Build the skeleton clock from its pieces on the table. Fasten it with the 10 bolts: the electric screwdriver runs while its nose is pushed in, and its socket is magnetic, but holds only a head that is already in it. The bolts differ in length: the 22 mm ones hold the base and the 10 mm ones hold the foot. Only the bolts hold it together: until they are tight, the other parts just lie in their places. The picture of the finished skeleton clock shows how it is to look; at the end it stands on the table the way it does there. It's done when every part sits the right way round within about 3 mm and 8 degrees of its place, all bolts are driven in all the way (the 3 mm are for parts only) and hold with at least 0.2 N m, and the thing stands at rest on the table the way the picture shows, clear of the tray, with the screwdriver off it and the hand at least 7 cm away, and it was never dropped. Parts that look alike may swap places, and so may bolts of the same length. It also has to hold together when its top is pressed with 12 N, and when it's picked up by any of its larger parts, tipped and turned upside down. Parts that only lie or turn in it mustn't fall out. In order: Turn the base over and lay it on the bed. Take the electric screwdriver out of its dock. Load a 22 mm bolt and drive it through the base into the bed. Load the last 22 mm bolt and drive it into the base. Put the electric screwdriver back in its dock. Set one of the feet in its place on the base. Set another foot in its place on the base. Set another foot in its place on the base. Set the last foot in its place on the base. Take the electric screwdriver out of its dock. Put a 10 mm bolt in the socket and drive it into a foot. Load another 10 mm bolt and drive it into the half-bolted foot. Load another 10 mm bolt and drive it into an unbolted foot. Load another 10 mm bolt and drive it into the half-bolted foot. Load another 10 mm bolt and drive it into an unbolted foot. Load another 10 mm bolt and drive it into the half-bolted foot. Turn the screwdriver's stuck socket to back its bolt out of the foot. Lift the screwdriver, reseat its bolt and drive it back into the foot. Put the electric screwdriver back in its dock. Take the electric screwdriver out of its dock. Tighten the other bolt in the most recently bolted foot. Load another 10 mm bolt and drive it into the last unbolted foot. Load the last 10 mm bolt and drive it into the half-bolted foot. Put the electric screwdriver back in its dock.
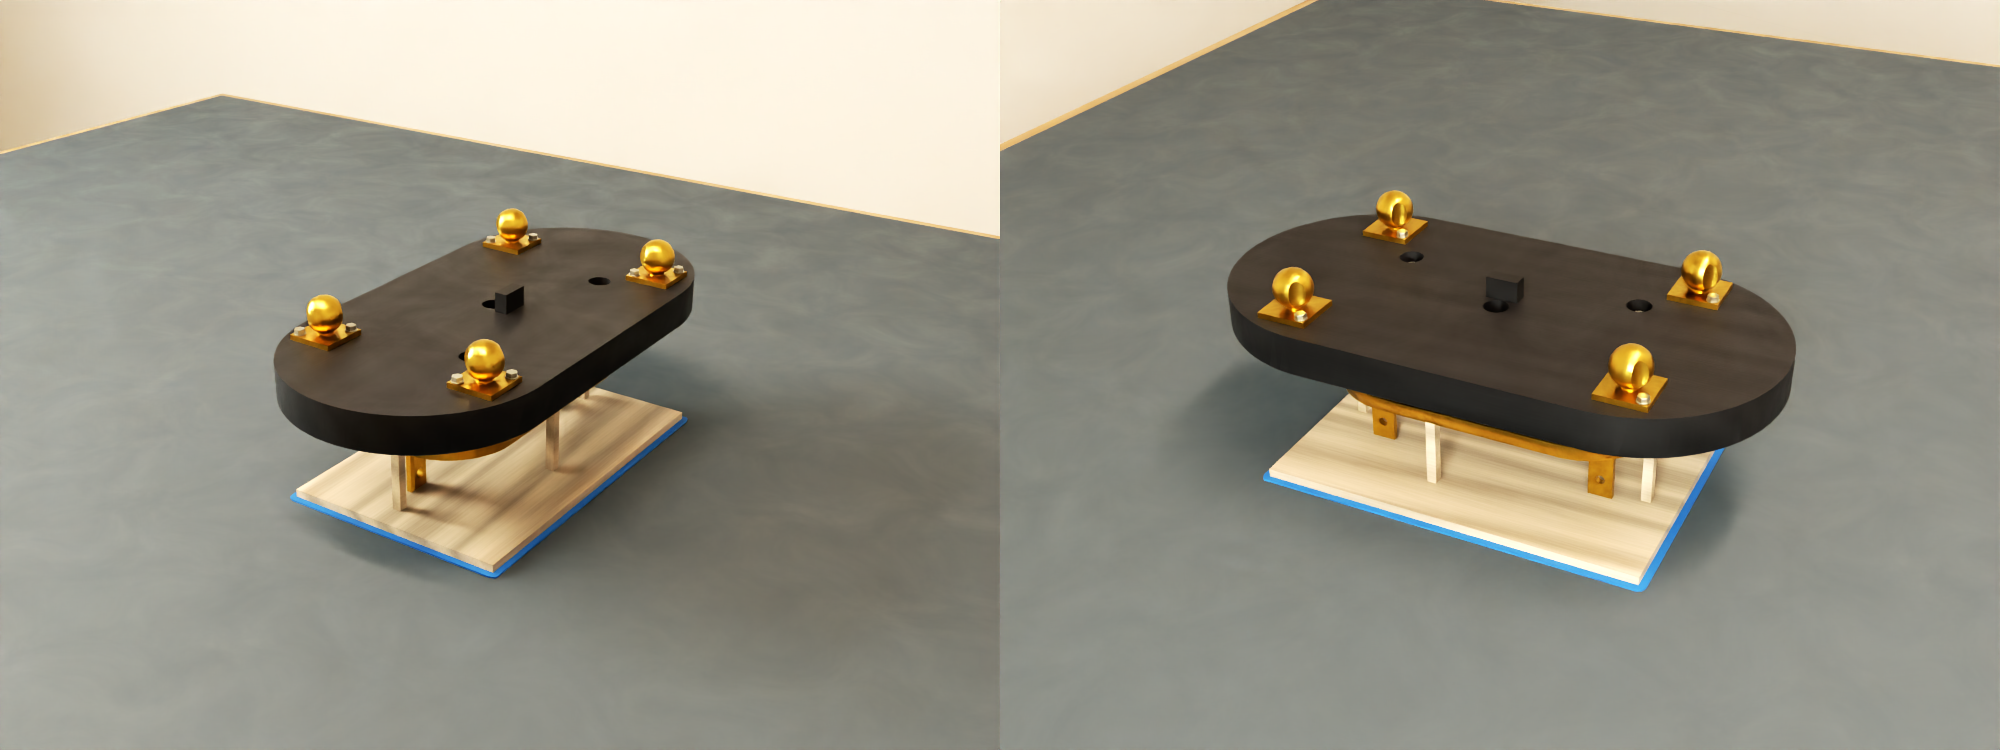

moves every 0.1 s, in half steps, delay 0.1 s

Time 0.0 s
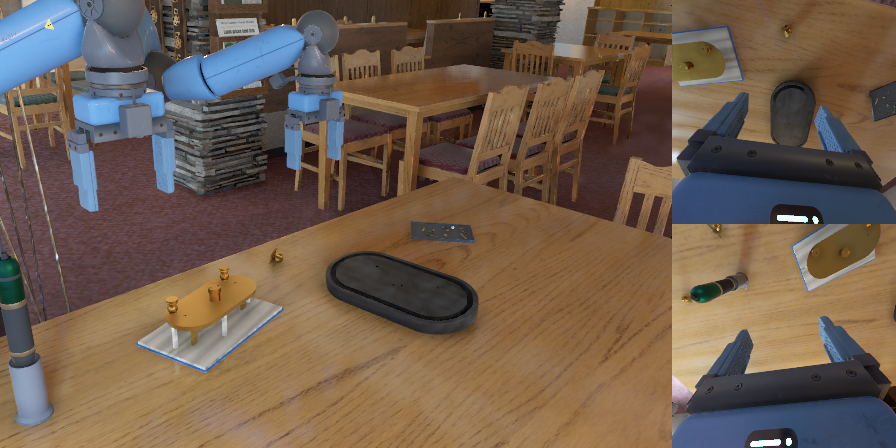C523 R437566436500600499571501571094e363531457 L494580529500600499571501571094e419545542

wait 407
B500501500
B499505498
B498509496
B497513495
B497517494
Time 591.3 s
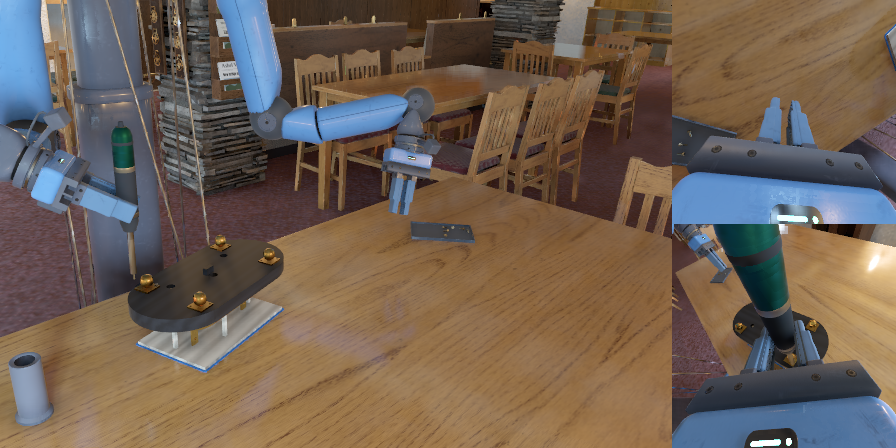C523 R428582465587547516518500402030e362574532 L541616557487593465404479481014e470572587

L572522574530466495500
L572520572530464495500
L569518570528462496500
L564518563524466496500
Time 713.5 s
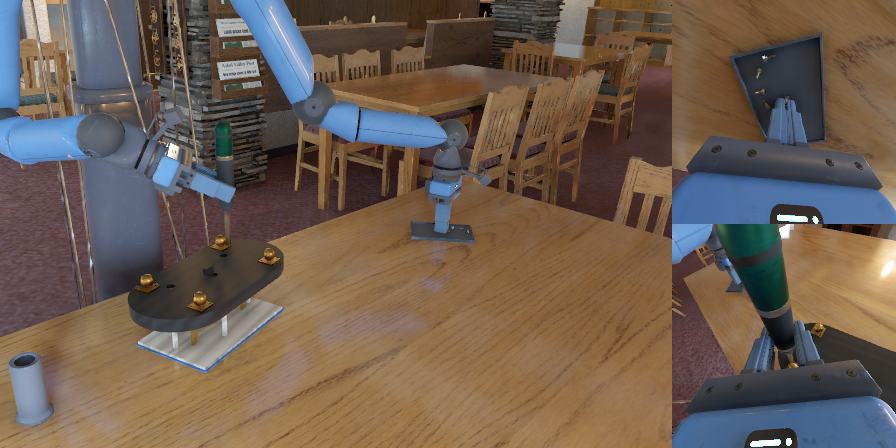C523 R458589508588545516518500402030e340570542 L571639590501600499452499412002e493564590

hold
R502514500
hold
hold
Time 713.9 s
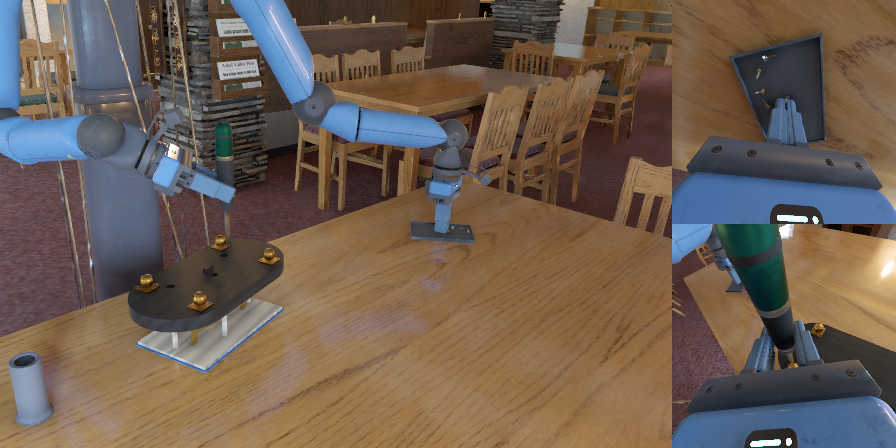C523 R458589508588545516518500402030e340570542 L571639590501600499452499412002e493564590

hold
hold
hold
hold
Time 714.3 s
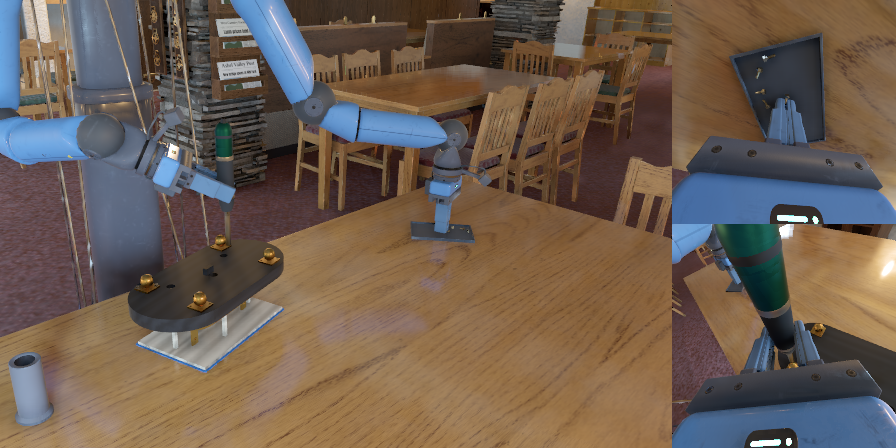C523 R458589508588545516518500402030e340570542 L571639590501600499452499412002e493564590

R502514500
hold
hold
hold
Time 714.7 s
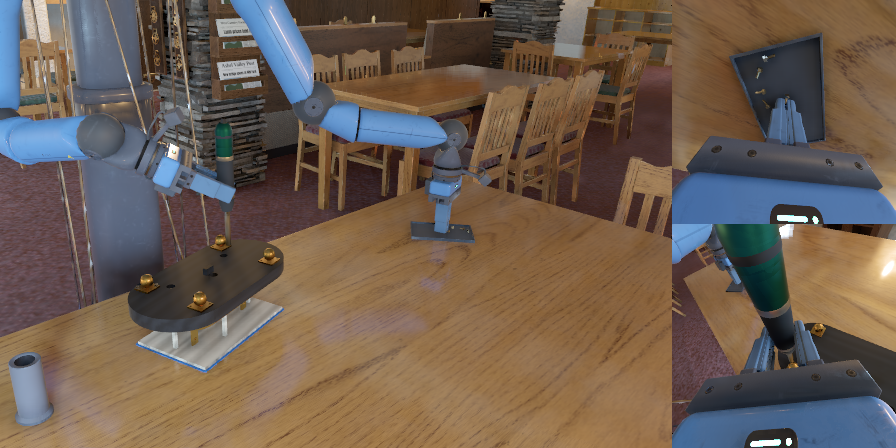C523 R458589508588545516518500402030e340570542 L571639590501600499452499412002e493564590

hold
hold
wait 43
L500504500500500500514
L500504500500498500507
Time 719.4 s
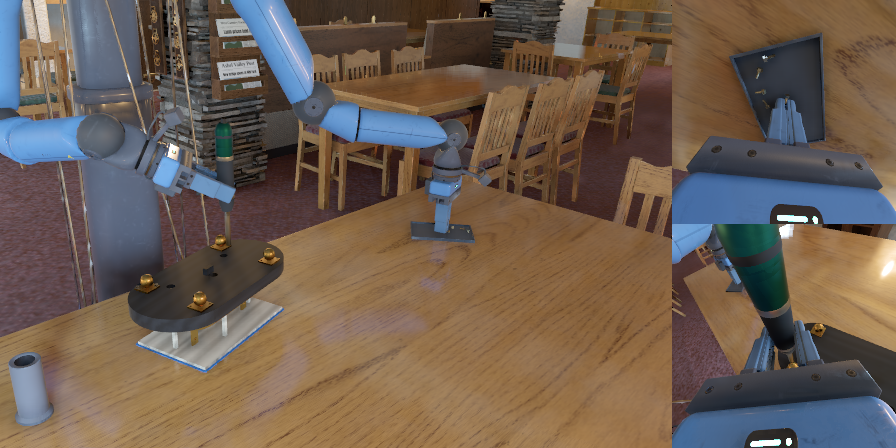C523 R458589508588545516518500402030e340570542 L571639590501600499452499412002e493564590

hold
hold
L500504500
hold
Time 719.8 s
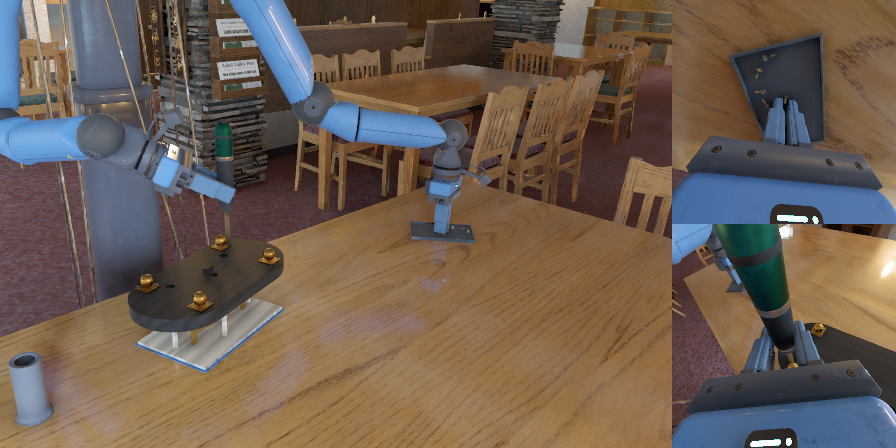C523 R458589508588544516518500402030e340570542 L571639590501600499453499412007e492564590

L504502499
L504502499500502500493
hold
L502504498500500500500
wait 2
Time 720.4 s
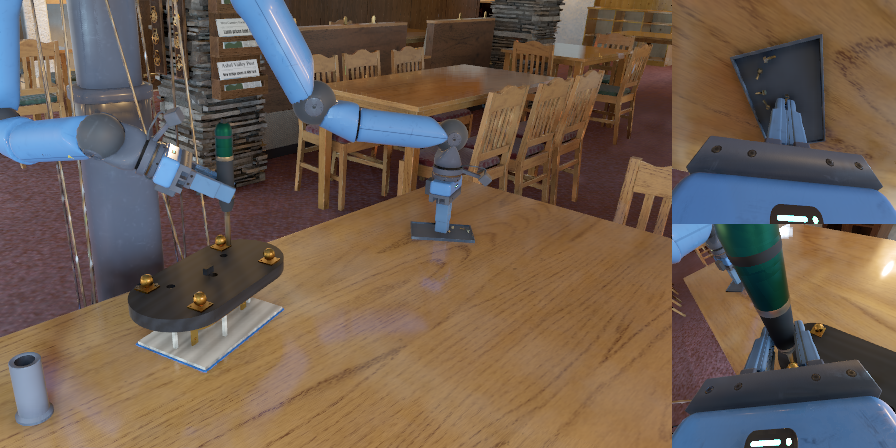C523 R458589508588544516518500402030e340570542 L571639590501600499452499412002e493564590

hold
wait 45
R502512500 L500500498
R502508502 L493488493498502500500
R502502502 L485472484494506501500
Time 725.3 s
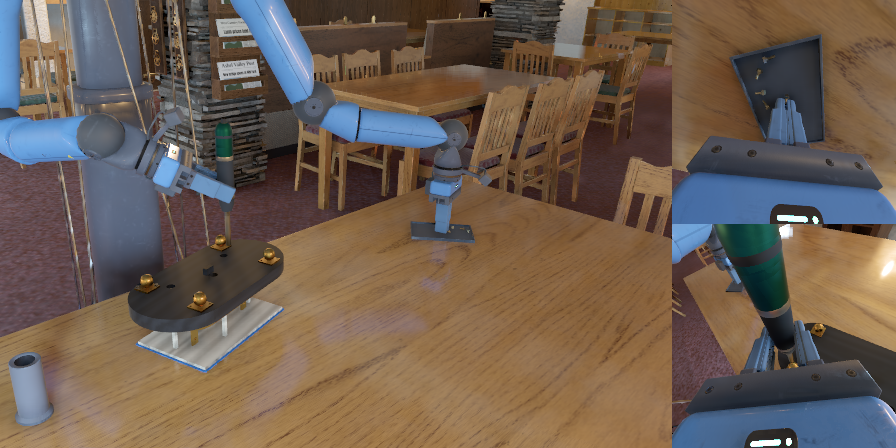C523 R458589508588545515517500402030e340570542 L571639590501600499452499412002e493564590

R500496500 L464466465484516500500
R500492500 L443470444476524500500
R498488500 L431472430472530500500
R498482500 L427470422467532499500
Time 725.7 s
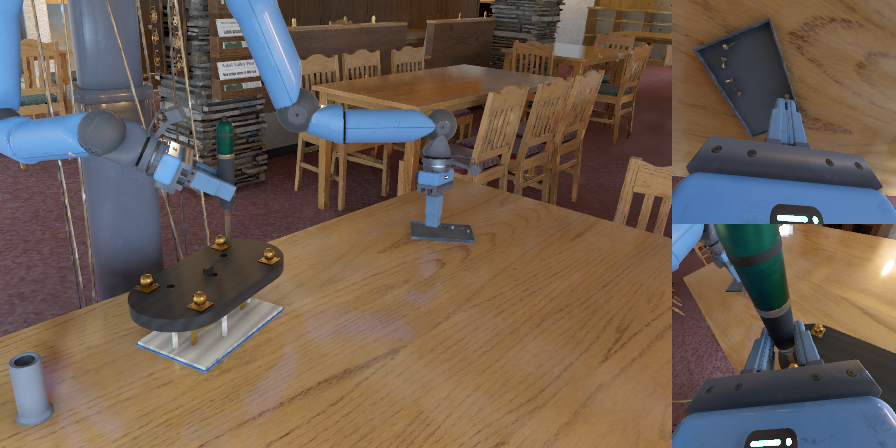C523 R458588508588546515518500402030e340570542 L562632580501599485441489420002e483568589

R500472500 L425468422465532499500
R502466500 L422468425465534497500
R503464491 L424468425467534497500
R501466478 L425468422467534497500
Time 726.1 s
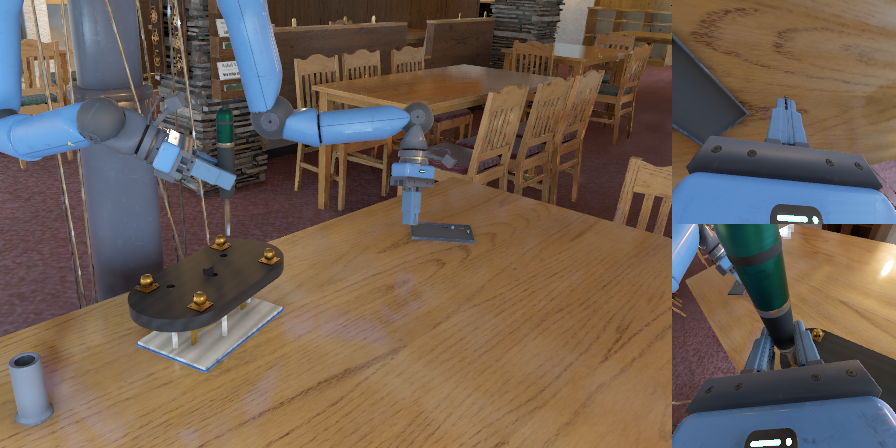C523 R458582508588546515518500402030e341571542 L546625564497593462423474442002e469572589

R500468464 L428470424465534495500
R503470451 L430470424465532495500
R500468447 L427470422465532495500
R498466448 L423470423465532495500
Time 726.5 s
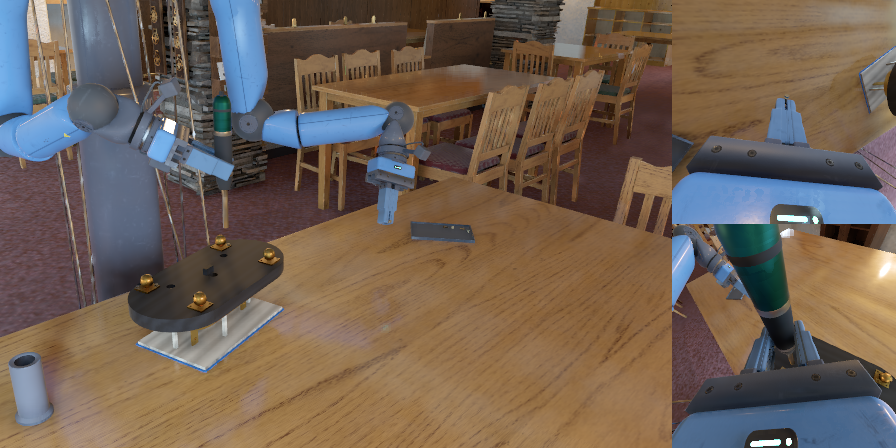C523 R459575499588546516518500402030e348572540 L530618547488581443411466470002e458574589

R498466450 L420470425465530495500
R498468450 L418472428467530493500
R498468450 L420472427467530493500
R499470452 L422474425465530495500
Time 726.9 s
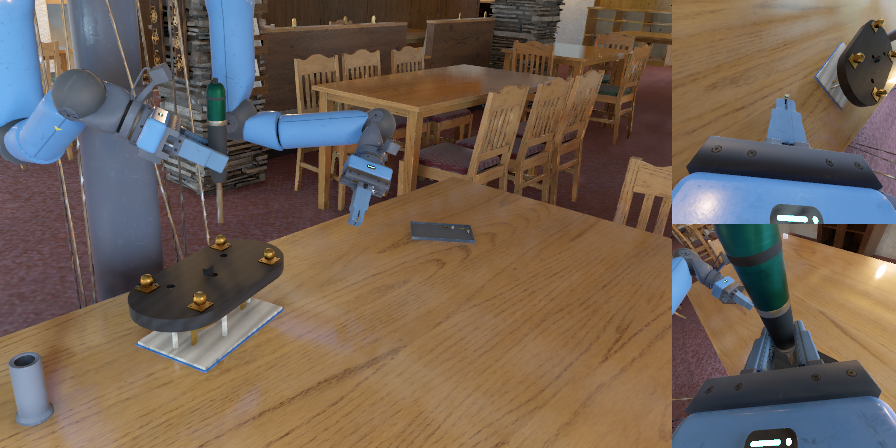C523 R458568488588546516518500402030e357574534 L513611531477566429405468500002e449574590

R500474462 L426476424465530495500
R502482473 L426476426467528495500
R502492484 L426476428467526495500
R501500492 L425478431467526495500
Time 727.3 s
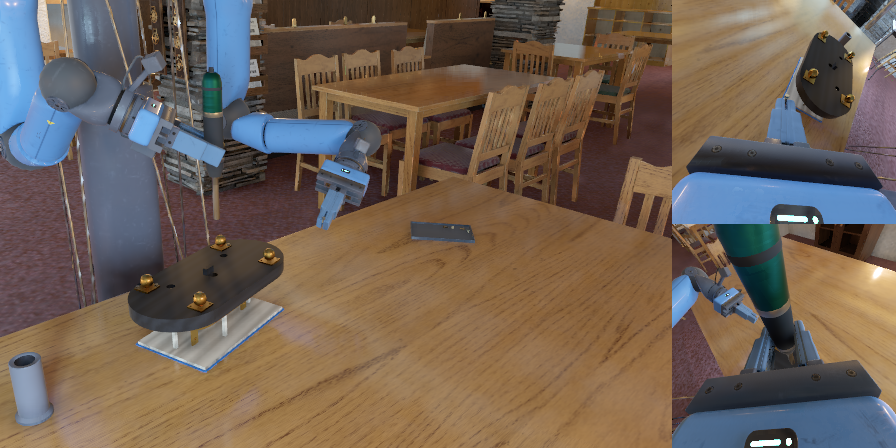C523 R459564480588546516517500402030e363574527 L496606515463549421407475528002e444574592

R501502496 L419480432467526497500
L415482432467526499500
L415482432469524499500
L417482432471522498500
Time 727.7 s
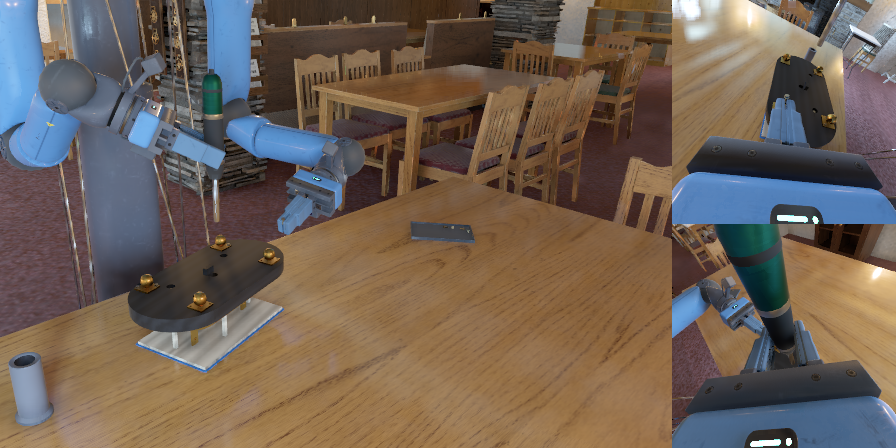C523 R459564479588546515517500402030e364574526 L479601500449531420414487550002e445574594

L421484435474520500500
L431486444476518500500
L446492454484512500500
L460498462492506501500
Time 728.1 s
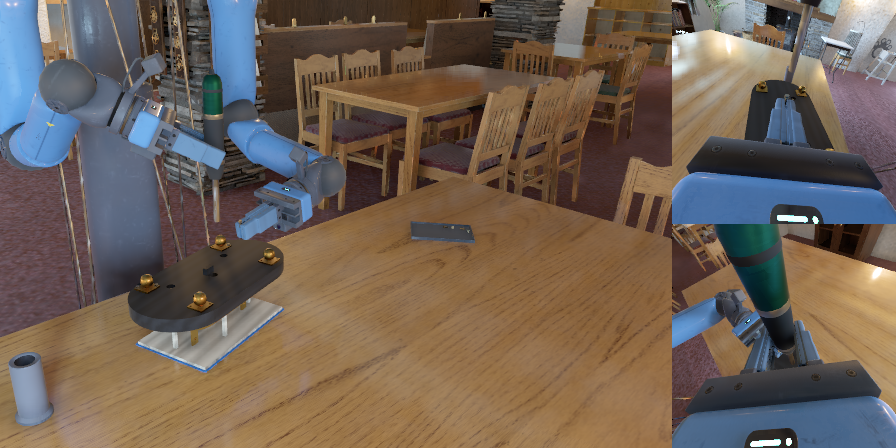C523 R459564479588546515517500402030e364574526 L463598486438517423422498563002e449574592

L467498467496502501500
L473498472
L485498484
L495500495
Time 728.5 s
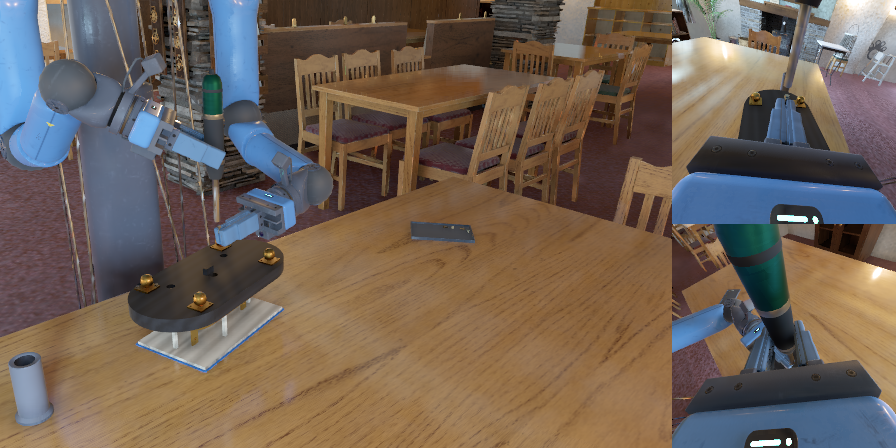C523 R459564479588546515517500402030e364574526 L456598480437515424423499564002e451574590

L500500500
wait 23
R500500502
R500504502
R501506504
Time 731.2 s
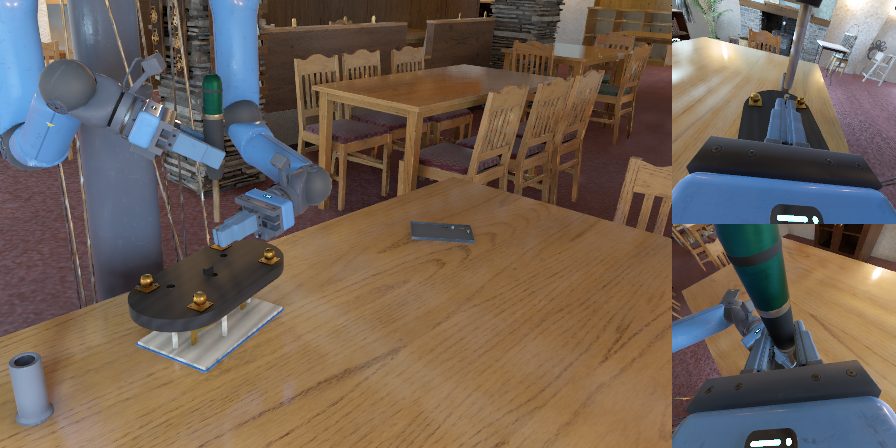C523 R459564479588546515517500402030e364574526 L456598479437515424423499564002e451574590

R499504504
R498504502
R498504502
R500504502
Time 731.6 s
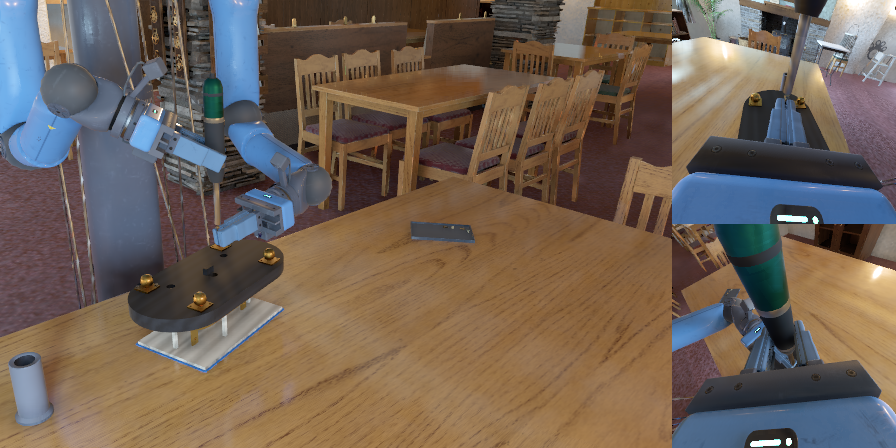C523 R459566480588546515517500402030e363574527 L456598479437515424423499564002e451574590

R500502500
R500502500
hold
hold
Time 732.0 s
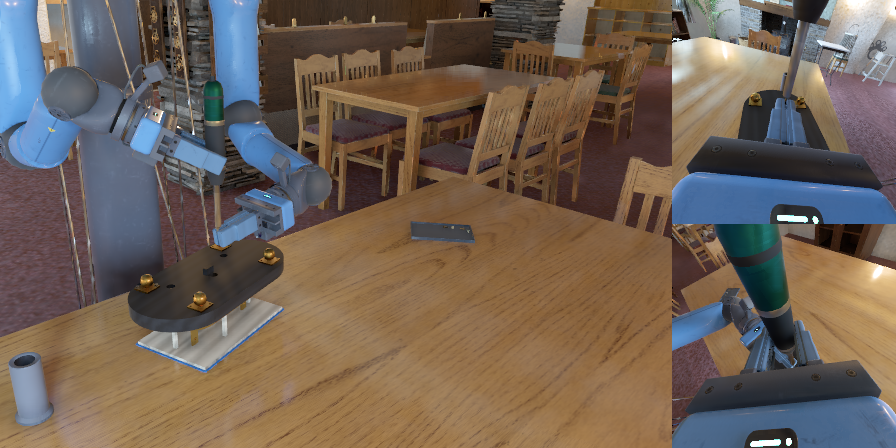C523 R459567480588546515517500402030e363574527 L456598479437515424423499564002e451574590

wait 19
R500498500
R500494502
R500492502
R498494500
